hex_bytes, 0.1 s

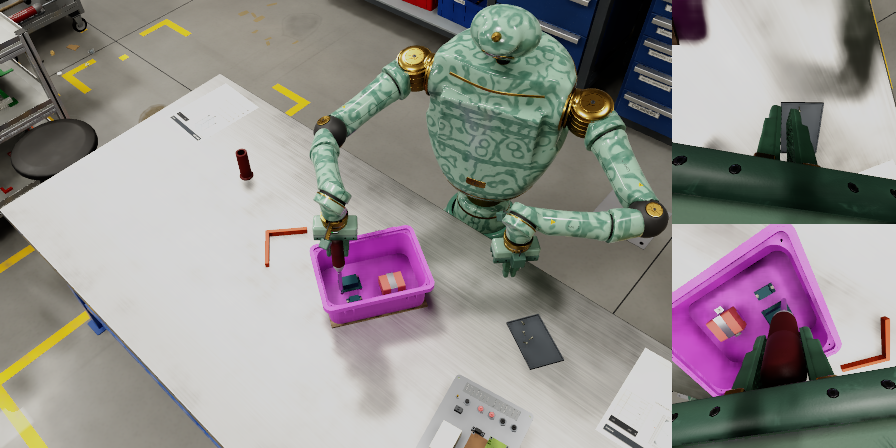R -71 1304 1005, 0 100 0, -100 0 5, 35. L 376 1351 953, 0 100 0, 100 0 4, 8. Base. Camera 1521, -4 76 64, 100 6 0

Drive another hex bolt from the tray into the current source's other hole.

7ED7FE818800800800CC3800800800800800800EAE800800800
